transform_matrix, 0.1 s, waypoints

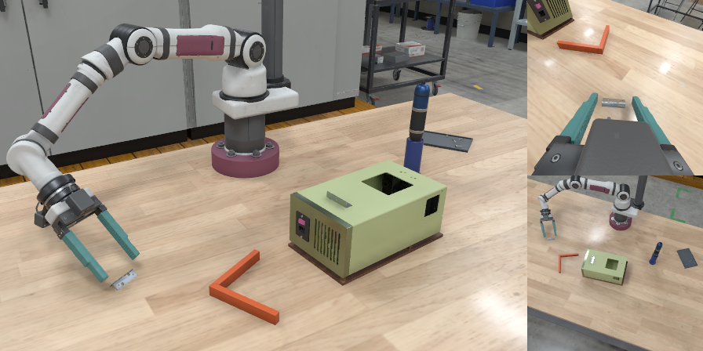R 319 -417 37, 65 38 -66, 50 -87 -1, 64. Camera 1120 -579 583, -78 44 -44, 49 87 0
matrix: 0.579 0.497 0.646 0.319 0.326 -0.868 0.376 -0.417 0.747 -0.007 -0.665 0.037; gripper: 0.064

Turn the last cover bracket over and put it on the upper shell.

matrix: 0.589 0.498 0.637 0.319 0.332 -0.867 0.372 -0.416 0.737 -0.008 -0.676 0.035
